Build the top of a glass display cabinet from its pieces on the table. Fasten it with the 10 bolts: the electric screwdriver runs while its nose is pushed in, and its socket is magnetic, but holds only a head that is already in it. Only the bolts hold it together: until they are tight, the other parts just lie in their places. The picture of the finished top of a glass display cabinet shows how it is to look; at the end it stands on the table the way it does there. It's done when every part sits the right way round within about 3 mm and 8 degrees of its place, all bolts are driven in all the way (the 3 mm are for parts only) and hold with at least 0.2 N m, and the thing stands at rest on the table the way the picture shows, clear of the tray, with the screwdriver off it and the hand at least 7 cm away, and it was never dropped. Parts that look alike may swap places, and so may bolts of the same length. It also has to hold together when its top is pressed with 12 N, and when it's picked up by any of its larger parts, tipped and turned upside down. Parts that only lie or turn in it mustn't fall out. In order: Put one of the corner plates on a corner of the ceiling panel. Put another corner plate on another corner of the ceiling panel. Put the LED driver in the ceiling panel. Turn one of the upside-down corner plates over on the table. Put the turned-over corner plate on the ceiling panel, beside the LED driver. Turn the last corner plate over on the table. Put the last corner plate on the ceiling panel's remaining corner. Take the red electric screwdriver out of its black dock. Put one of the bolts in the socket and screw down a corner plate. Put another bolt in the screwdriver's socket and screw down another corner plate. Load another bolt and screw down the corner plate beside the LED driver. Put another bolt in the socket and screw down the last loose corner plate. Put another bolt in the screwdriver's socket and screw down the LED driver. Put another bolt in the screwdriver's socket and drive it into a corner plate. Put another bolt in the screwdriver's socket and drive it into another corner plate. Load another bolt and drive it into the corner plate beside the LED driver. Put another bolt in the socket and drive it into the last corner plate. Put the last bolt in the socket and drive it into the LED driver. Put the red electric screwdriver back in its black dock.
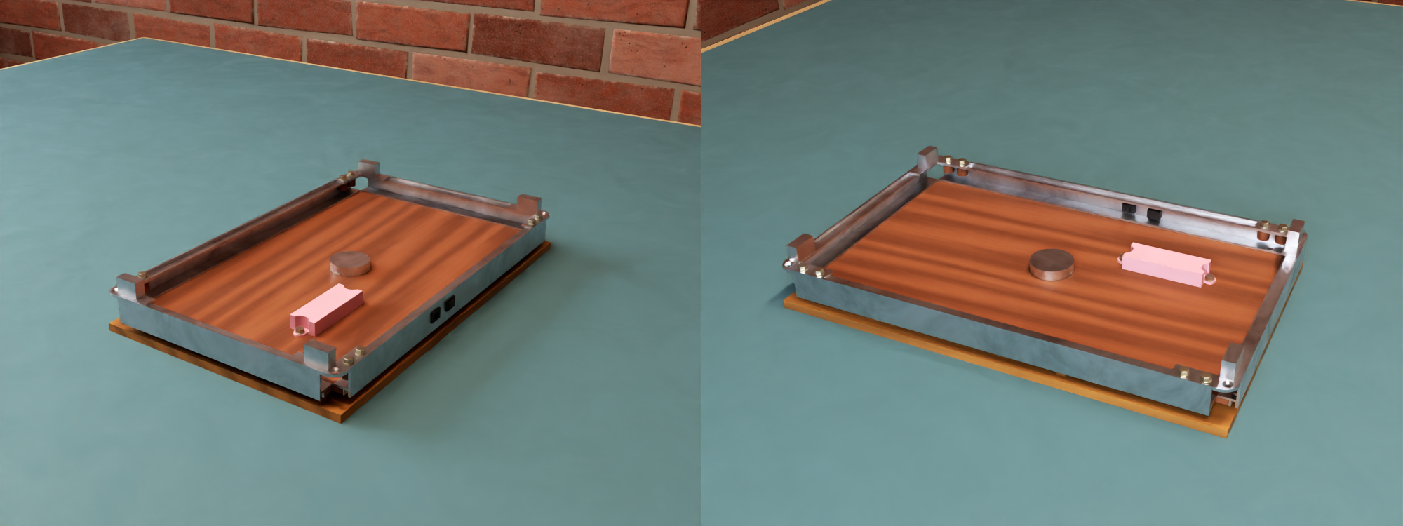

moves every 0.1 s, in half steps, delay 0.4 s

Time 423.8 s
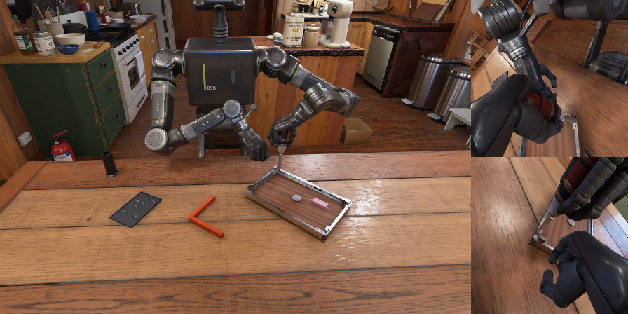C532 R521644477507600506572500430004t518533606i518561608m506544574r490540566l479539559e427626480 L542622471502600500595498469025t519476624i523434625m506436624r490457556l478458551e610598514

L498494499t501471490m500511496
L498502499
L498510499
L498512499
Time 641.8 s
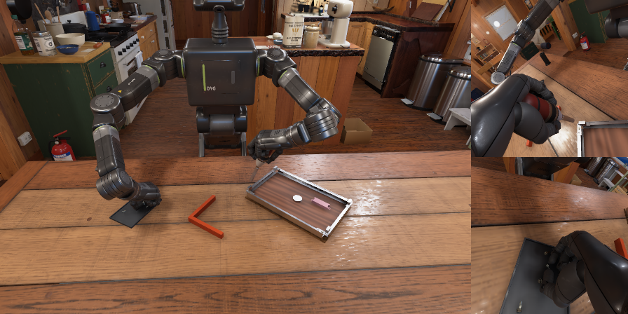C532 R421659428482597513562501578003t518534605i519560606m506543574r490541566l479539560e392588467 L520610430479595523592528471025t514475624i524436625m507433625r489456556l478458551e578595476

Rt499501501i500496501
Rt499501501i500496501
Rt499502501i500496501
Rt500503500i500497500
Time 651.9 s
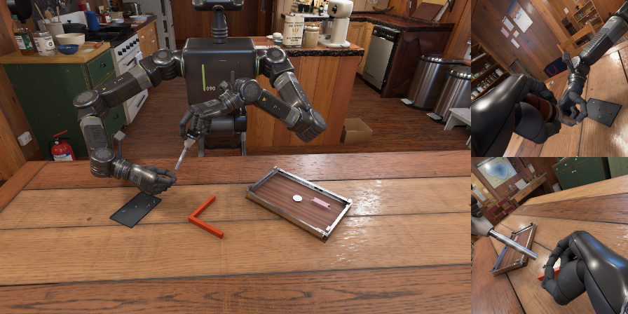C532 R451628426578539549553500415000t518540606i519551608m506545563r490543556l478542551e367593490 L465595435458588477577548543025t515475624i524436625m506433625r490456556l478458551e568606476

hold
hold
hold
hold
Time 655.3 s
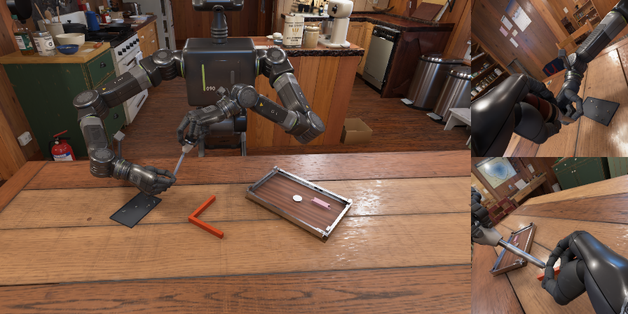C532 R451628426578539549553500415000t518540606i519551608m506545563r490543556l478542551e367593490 L463600435458588478577548543025t515475624i524436625m506433624r490456556l478458551e566608477

hold
L497498505
L499498502
L500498500498502499500
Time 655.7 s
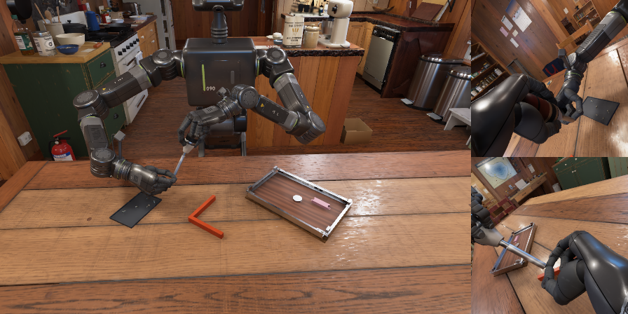C532 R451628426578539549553500415000t518540606i519551608m506545563r490543556l478542551e367593490 L464600435457588478576548543025t515475624i524436625m506433624r490456556l478458551e567609478

L502498501493514497500
L502498501486526491500
L502498501481534489500t500471489
L501498503479536488500
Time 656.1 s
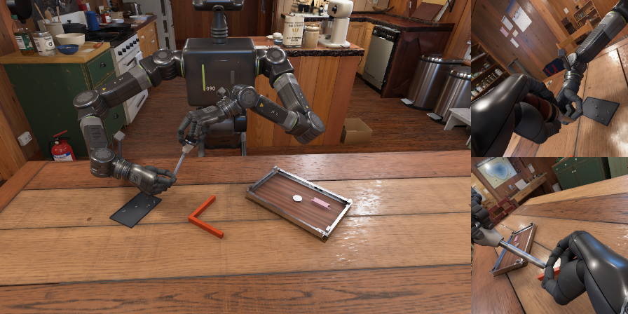C532 R451628426578539549553500415000t518540606i519551608m506545563r490543556l478542551e367593490 L463600435458588477576548543025t515475624i524436625m506433624r490456556l478458551e567609478

L503500504479538488500
L503498504481538489500
L504498502481536489500
L502498501481536489500
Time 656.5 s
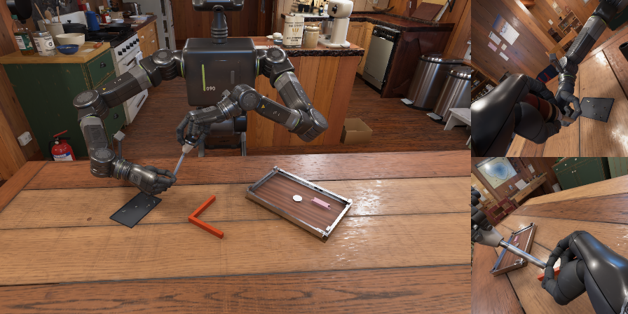C532 R451628426578539549553500415000t518540606i519551608m506545563r490543556l478542551e367593490 L463600435458588476585547524025t515475624i524436625m506433624r490456556l478458551e568606476

L502498501482536487500
L502498501482536487500t499471490
L501498503479538488500
L503498504479538488500
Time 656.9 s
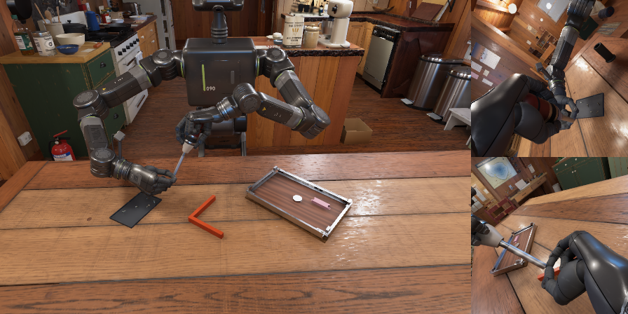C532 R451628426578539549553500415000t518540606i519551608m506545563r490543556l478542551e367593490 L464600435459588475591541496025t515475624i524436625m506433624r490456556l478458551e569601474

L504498502481536489500
L502498501481536489500
L502498501481536489500t499471489
L501498503479538488500
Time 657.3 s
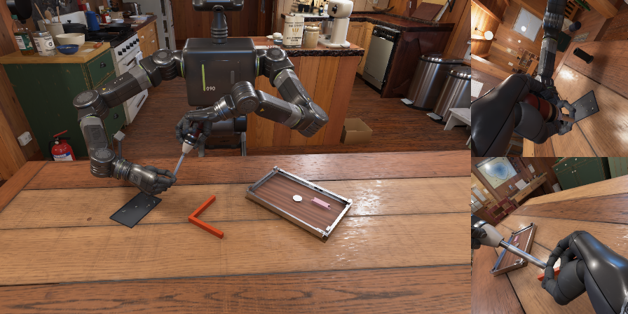C532 R451628426578539549553500415000t518540606i519551608m506545563r490543556l478542551e367593490 L464600435460588474590531468025t515475624i524436625m506433624r490456556l478458551e566598471

L503498504480538486500
L501498503481534489500
Rt503515491 L501498503488522492500
hold
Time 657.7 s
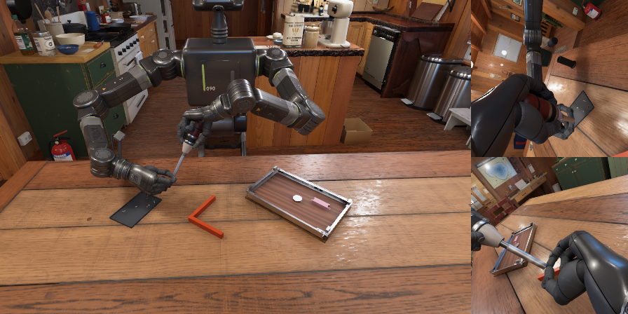C532 R451628426578539549553500415000t518540606i519551608m506545563r490543556l478542551e367593490 L464600435460587472581519444025t515475624i524436625m506433624r490456556l478458551e562594469

hold
hold
Le478528505
hold
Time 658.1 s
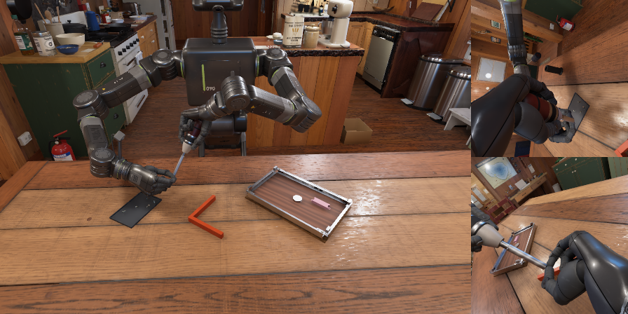C532 R451628426578539549553500415000t518540606i519551608m506545563r490543556l478542551e367593490 L464601435461587471569507428025t515475624i524436625m506433624r490456556l478458551e557590466

Lm500514495
hold
hold
hold
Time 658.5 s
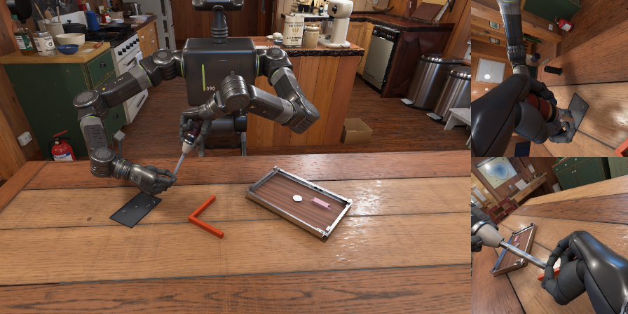C532 R451627426578539549553500415000t518540606i519551608m506545563r490543556l478542551e367593490 L464600435461587471569507428025t515475624i524436625m506433624r490456556l478458551e556592466

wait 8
Rt503513492i503487489
R501498503t503509495i502490492
R502500501t502506497i501492494e504514502
Rt502504498i501494495
R502500501t501503499i500496497
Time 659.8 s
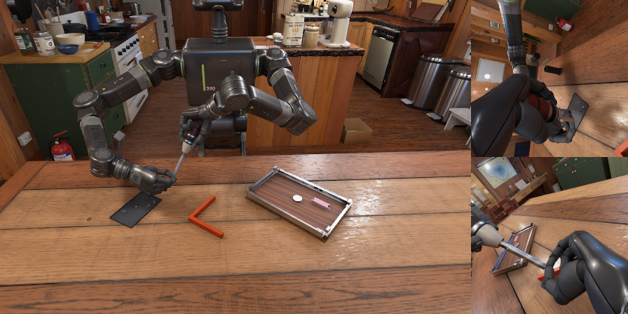C532 R451628426578539549553500415000t518540606i519551608m506545563r490543556l478542551e367593490 L464600435461587471569507428025t515475624i524436625m506433625r490456556l478458551e555594467

Rt499504498i499498499e503510504
R499500502t499503499i500498500m500500501r500500501l500500501
R499504502i500499500m500500503r500500502l500499502
R496508500t500502499m500499504r500499503l500499503e505516503
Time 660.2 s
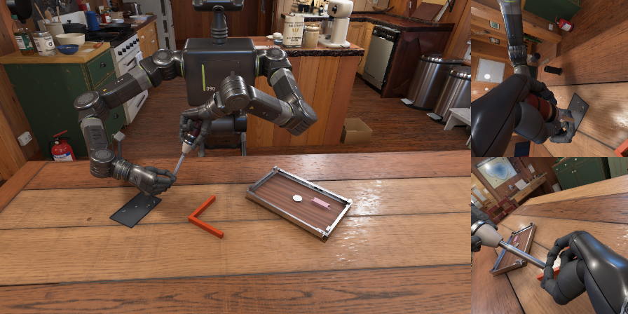C532 R451628426578539549553500415000t519540606i521550606m506545563r490543556l478542551e367595490 L464601435461587471569507428025t515475624i524436625m506433625r490456556l478458551e554594467

R494512499m500499504r500499503l501499503
R494514499r500499503
R495512497m500500503l501499502 Li498509497
R496512498t500501500r500499502
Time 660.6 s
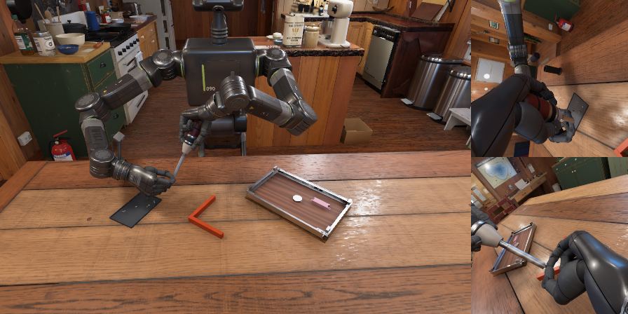C532 R451628426578539549553500415000t518540606i519550607m506545564r490542557l478542552e367596491 L464601435461587471569507428025t515475624i524436625m506433625r490456556l478458551e554594467

Rm500500502l500499502
Rm500500502r500500501l500500501
Ri500499500r500500501l500500501
hold
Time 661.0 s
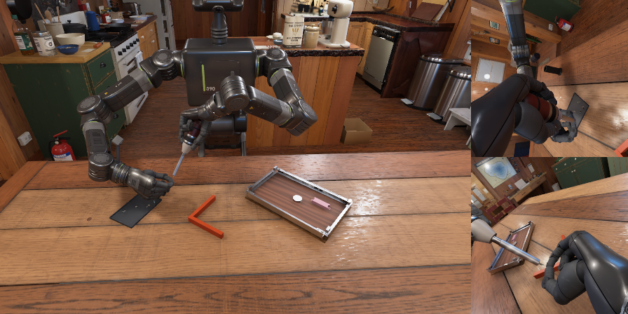C532 R449631425578539549553500415000t518540606i519550607m506543568r490541561l479540555e368599491 L464601435461587471569507428025t515475624i524436625m506433625r490456556l478458551e554594466

hold
hold
hold
hold
Rm500500501
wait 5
Lm500514494
hold
hold
hold
hold
Rr500500501
hold
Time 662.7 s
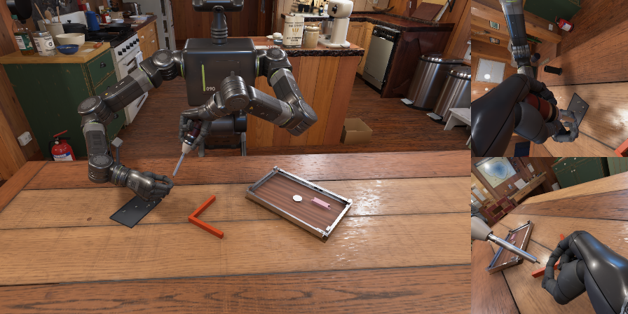C532 R449632425578539549553500415000t518540607i519550608m507543571r490541563l479540557e369599491 L464601435461587471569507428025t515475624i524436625m506433625r490456556l478458551e554594466

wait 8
R508498502499500502500i500500499l500500501 L510496503500498500500
R530500503496498505500t500498500i500503500m500500501r500500501 L529498500504492497500
R556500507491496509500t500495500i499508500m500500502r500500502l500500502 L554502499505486494500
R582502510489494515500t500493500i499510501 L575504496509478491500
R594502512487494518500m500500502r500500502l500500502e525490466 L590504497511474492500
R604502514485494517500i499504500 L599506497511472490500
R608504516485494517500 L604510496512470488500
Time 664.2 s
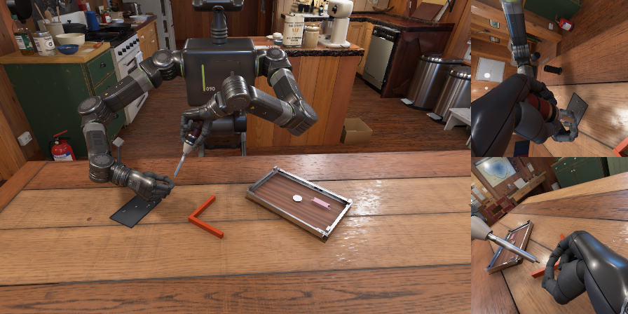C532 R451633425577541549554500416000t518540606i519551607m507543571r490541564l479539557e369599491 L466601435462588471571507430025t515475624i524436625m506433625r490456556l478458551e556594467

R610506515485492517500e547484447 L606510497512470488500
R611504513484492519500 L605508499512470488500
R611502513484492519500 L603506498512470488500
R608504516484494519500 L598506498512472488500
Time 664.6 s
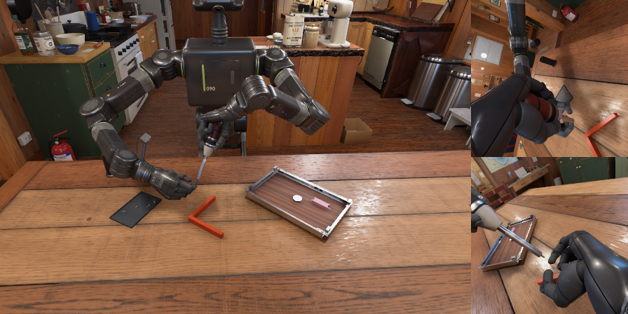C532 R468634427570552548557499418003t518534606i518561608m507543574r490541566l479539559e374598484 L483603434472592471582507443025t515475624i524436625m506433625r490456556l478458551e569595471

R603504516484494519500 L598508494513472491500
R604504514484494519500e580456443 L598510494513472491500e557486538
R605504513485494517500 L600510490514470493500
R605504513485494517500 L600506490516470494500
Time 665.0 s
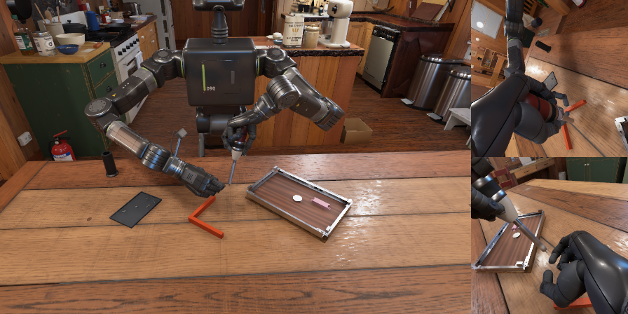C532 R492636430559567546563498422004t518533606i518561608m507543574r490541566l479539560e388593471 L506606433487596475593503464025t515475624i524436625m506433625r490456556l478458551e585594480

R604504514485492517500e606460460 L601508493516470494500
R602504513484492519500 L600508495516472494500
R600502514484494519500 L599508497515472496500
R593502514486494515500 L597506497515472496500t500471489
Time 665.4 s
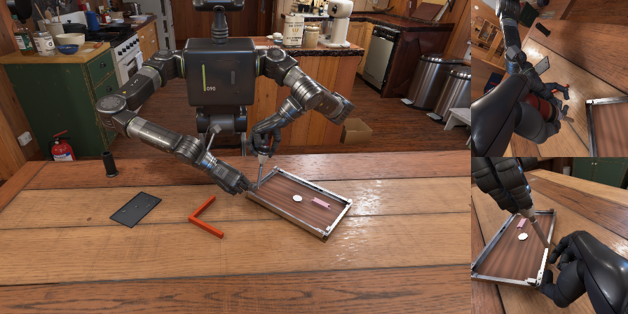C532 R510638432549576541566498425004t518533606i518561608m507543574r490541566l479539560e400587463 L524608432495598482598501480025t515475624i524436625m506433625r490456556l478458551e594592486

R581502512487496514500 L592506498515472496500
R562508510490496511500 L583508498513476495500
R537516507493498505500 L570510498512480494500
R513526504e529508505 L552516498509484495500
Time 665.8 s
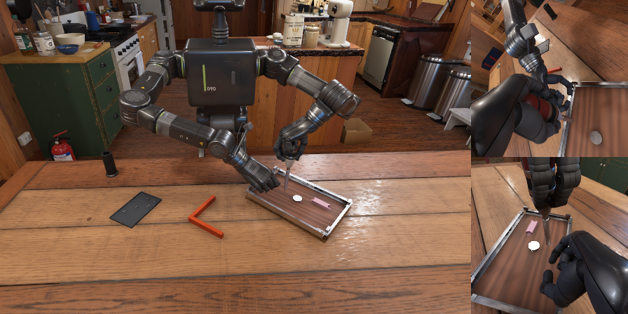C532 R530639434537586536570499429004t518533606i518561608m507543574r490541566l479539560e422580456 L544611431500600493600500500025t514475624i524436625m506433625r490456556l478458551e601591494

R501518503 L529524500
R499504502500500500500 L509526500
L499518502
hold
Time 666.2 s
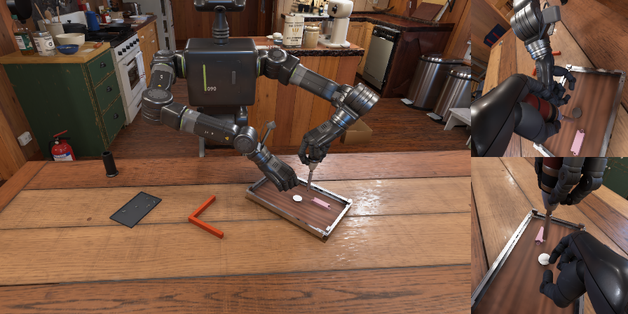C532 R544641435529590531572500431004t518533606i518561608m507543574r490541566l479539560e437579456 L562613431503600503598497517025t514475624i524436625m506433625r490456556l478458551e606589499

hold
Lt501471489
hold
hold
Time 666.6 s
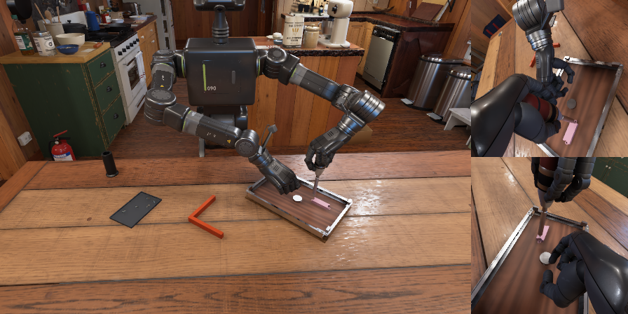C532 R544644435529591531572500431004t518533606i518561608m507543574r490541566l479539560e438580457 L566618430504600505598495521025t514475624i524436625m506433625r490456556l478458551e606590501

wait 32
Lt502471489
hold
hold
hold
hold
Lt501471489
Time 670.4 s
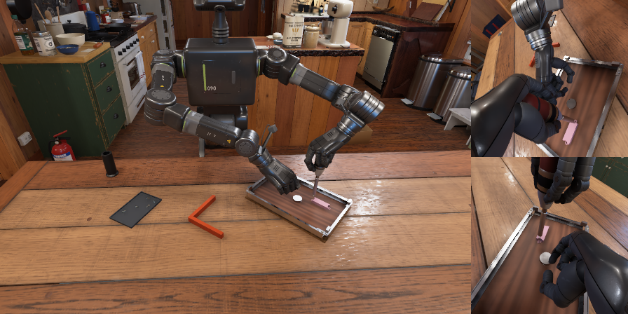C532 R544644435529591531572500431004t518533606i518561608m507543574r490541566l479539560e438580457 L566618430504600505598495521025t515475624i524436625m506433625r490456556l478458551e606590501

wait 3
L497500501
L497508501
L497514501
L497516501
L497510501
hold
L498496504
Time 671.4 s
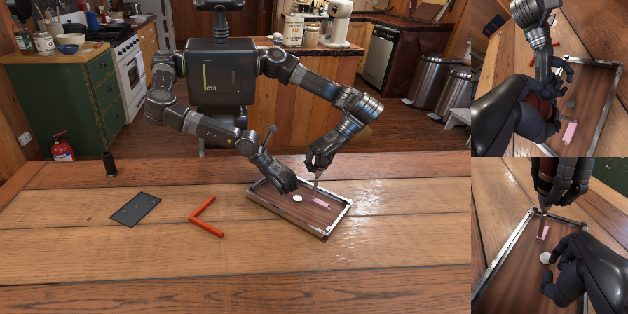C532 R544644435529591531572500431004t518533606i518561608m507543574r490541566l479539560e438580457 L566620430504600505598495521025t515475624i524436625m506433625r490456556l478458551e606590501

hold
hold
hold
L497496501
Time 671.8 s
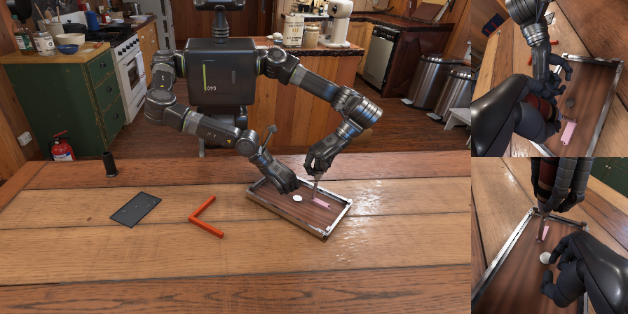C532 R544644435529591531572500431004t518533606i518561608m507543574r490541566l479539560e438580457 L566622430504600505598495521025t515475624i524436625m506433625r490456556l478458551e606591501

L497498501i498508498
L497502501
L498504504
L498504504
hold
L499502502
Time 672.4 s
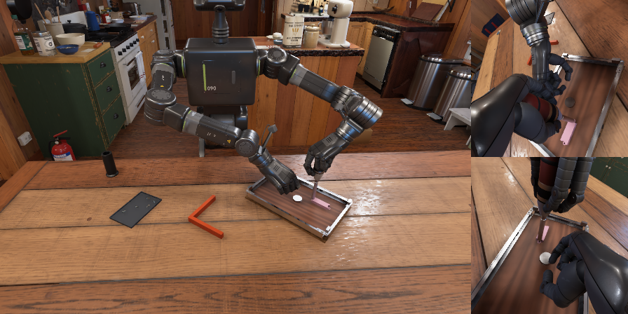C532 R544644435529591531572500431004t518533606i518561608m507543574r490541566l479539560e438580457 L566623430504600505598495521025t515475624i524436625m506433625r490456556l478458551e606591502

L499500502
L497498501
Lt500471489
hold
hold
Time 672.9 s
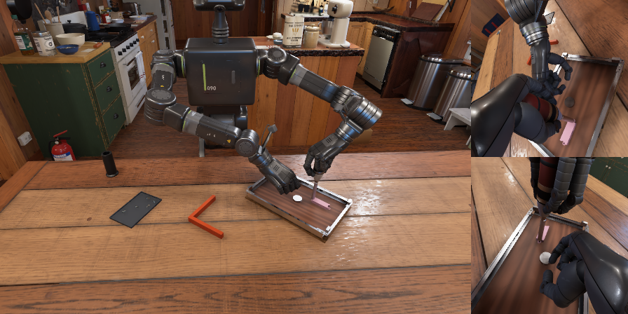C532 R544644435529591531572500431004t518533606i518561608m507543574r490541566l479539560e439580457 L566623430504600505598495521025t515475624i523436625m506433625r490456556l478458551e606592502

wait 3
Le490522497
hold
L499498502
hold
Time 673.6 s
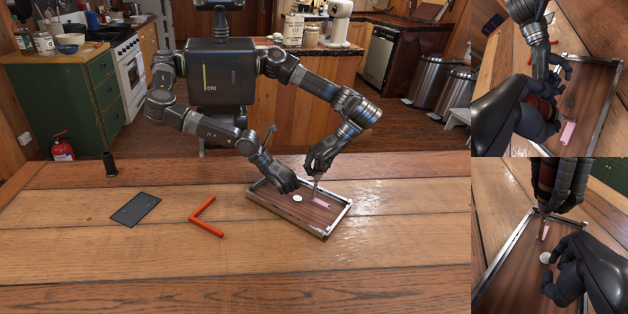C532 R544644436529591531572500431004t518533606i518561608m507543574r490541566l479539560e439580457 L566623430504600505598495521025t515475624i523436625m506433625r490456556l478458551e606592501

hold
hold
hold
hold
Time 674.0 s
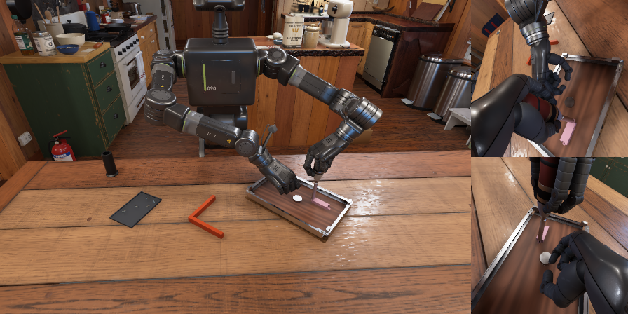C532 R544644435529591531572500431004t518533606i518561608m507543574r490541566l479539560e438580457 L566623430504600505598495521025t515475624i523436625m506433625r490456556l478458551e605594501

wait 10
L496496503
hold
L496498503
L496498505
hold
hold
hold
hold
L497496501
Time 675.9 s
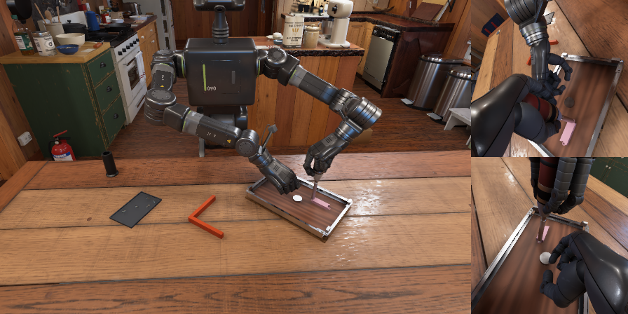C532 R544644435529591531572500431004t518533606i518561608m507543574r490541566l479539560e438580457 L566623430504600505598495521025t515475624i523436625m506433625r490456556l478458551e605594501

L499498502
hold
hold
hold
hold
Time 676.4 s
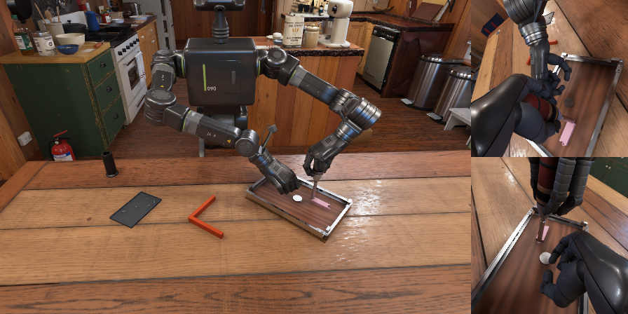C532 R544644435529591531572500431004t518533606i518561608m507543574r490541566l479539560e438580457 L566624430504600505598495521025t515475624i523436625m506433625r490456556l478458551e605595501

Le487522496
L497498501
hold
hold
L496496503
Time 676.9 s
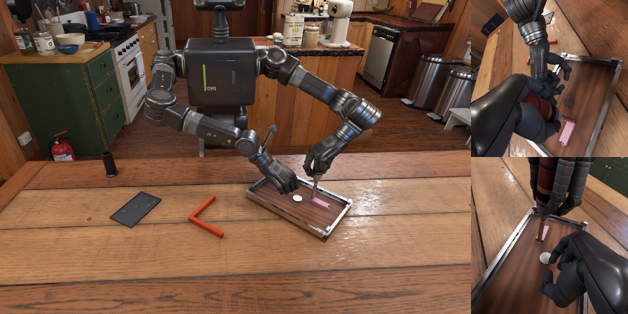C532 R544644435529591531572500431004t518533606i518561608m507543574r490541566l479539560e438580457 L566624430504600505598495521025t515475624i523436625m506433625r490456556l478458551e605595502

L496498503
hold
hold
L499500502
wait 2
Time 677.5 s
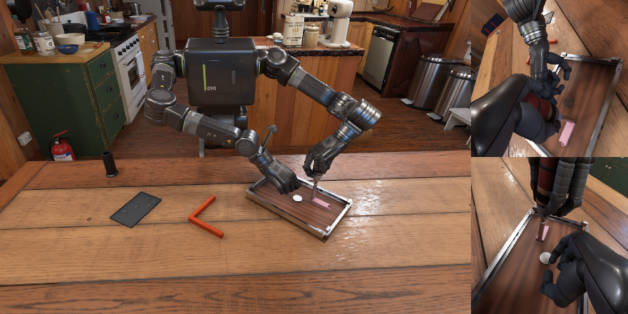C532 R544644435529591531572500431004t518533606i518561608m507543574r490541566l479539560e438580457 L566624430504600505598495521025t515475624i523436625m506433625r490456556l478458551e603598501

hold
hold
L497498501
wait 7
L498504504
L498508504
L499508502
L497506501i499508497
L497506501
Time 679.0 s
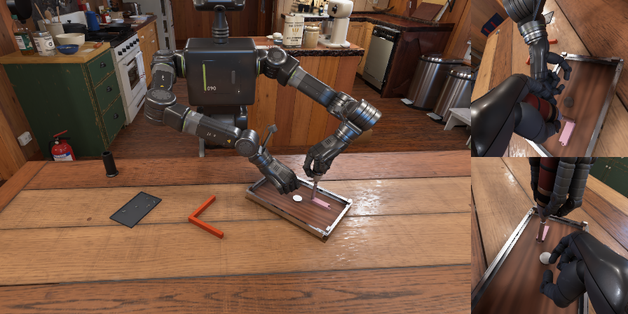C532 R544644435529591531572500431004t518533606i518561608m507543574r490541566l479539560e438580457 L566625430504600505598495521025t515475624i523436625m506433625r490456556l478458551e603598501

Lt500471490
L499506502i499508498
L499508502
hold
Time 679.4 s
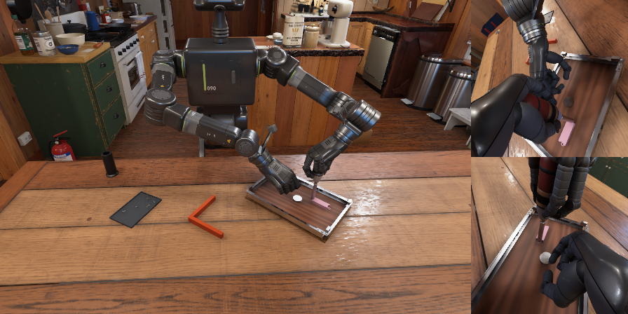C532 R544644436529591531572500431004t518533606i518561608m507543574r490541566l479539560e438580457 L566625430504600505598495521025t515475624i524436625m506433624r490456556l478458551e603598501

hold
L498506504500502500500
hold
hold
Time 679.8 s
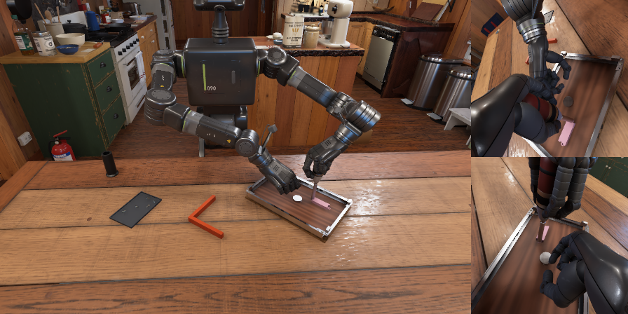C532 R544644436529591531572500431004t518533606i518561608m507543574r490541566l479539560e439580457 L566626430504600505598495521025t515475624i524436625m506433624r490456556l478458551e603598501

L499508502
hold
hold
hold
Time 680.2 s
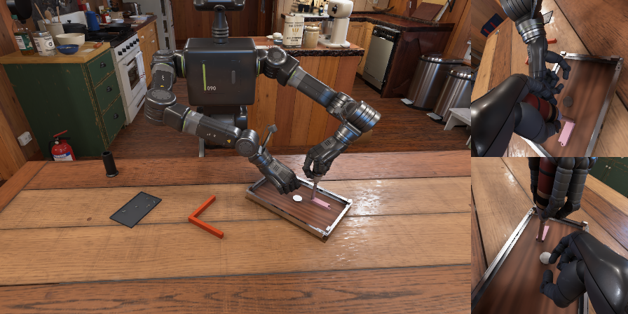C532 R544644436529591531572500431004t518533606i518561608m507543574r490541566l479539560e439580457 L566626430504600505598495520025t515475624i524436625m506433624r490456556l478458551e603598501

hold
hold
hold
L498508504500502500500
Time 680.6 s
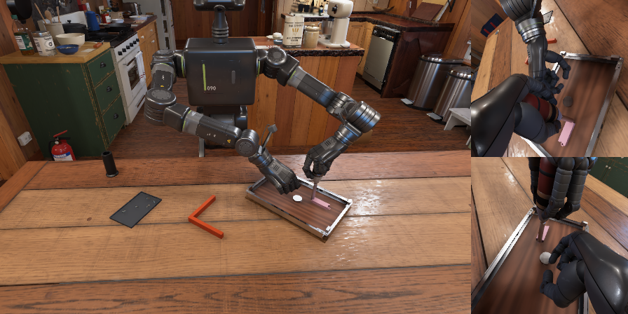C532 R544644436529591531572500431004t518533606i518561608m507543574r490541566l479539560e439580457 L566626430504600505598495520025t515475624i524436625m506433624r490456556l478458551e603598501

hold
hold
L499506502m499514495
hold
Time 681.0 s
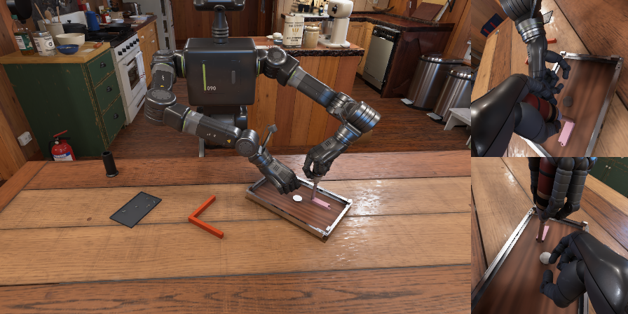C532 R544644436529591531572500431004t518533606i518561608m507543574r490541566l479539560e439580457 L566626430504600504598495520025t515475624i524436625m506433624r490456556l478458551e603598501

L497506501
L497508501t500471489
hold
hold
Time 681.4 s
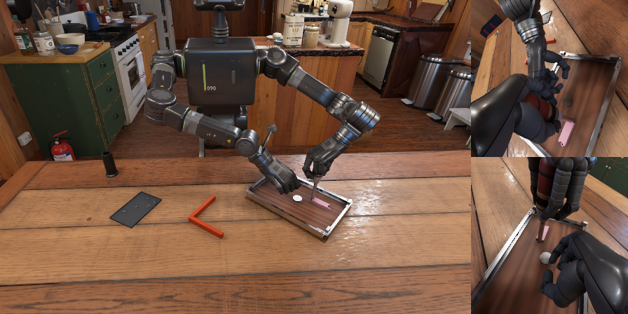C532 R544644436529591531572500431004t518533606i518561608m507543574r490541566l479539560e439580457 L566626430504600504598495519025t515475624i524436625m506433624r490456556l478458551e603598501

L499506502500502500500
hold
L497496501500500500500t494471489m501512495
hold
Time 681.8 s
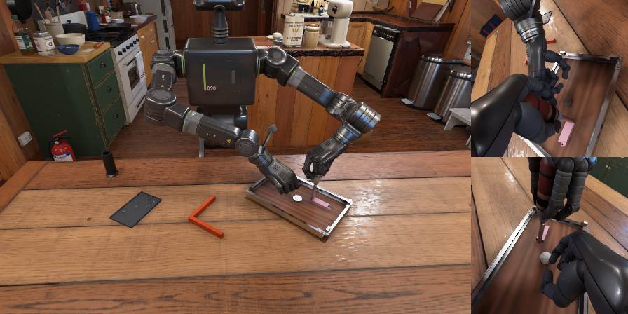C532 R544644436529591531572500431004t518533606i518561608m507543574r490541566l479539560e439580457 L566626430504600504598495520025t516475624i524436625m506433624r490456556l478458551e603598501

Lt495471489
hold
hold
Lt495471489
